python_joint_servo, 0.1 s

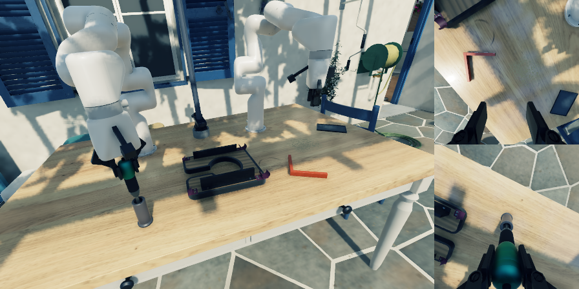R joints 13 9 -12 109 3 62 -25, 572 -315 212, 0 1 -100, 41 -91 -1, 36. L joints 19 -21 -26 130 -10 69 -122, 429 399 260, -1 0 -100, -87 50 0, 60. Camera 1072 -184 487, -86 22 -46, 29 95 -8
right.servo_j([0.220, 0.157, -0.206, 1.904, 0.045, 1.081, -0.432])
right.gripper.move(0.036)
left.servo_j([0.339, -0.372, -0.460, 2.277, -0.174, 1.211, -2.124])
left.gripper.move(0.060)

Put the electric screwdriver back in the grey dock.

right.servo_j([0.219, 0.173, -0.203, 1.940, 0.049, 1.027, -0.435])
right.gripper.move(0.000)
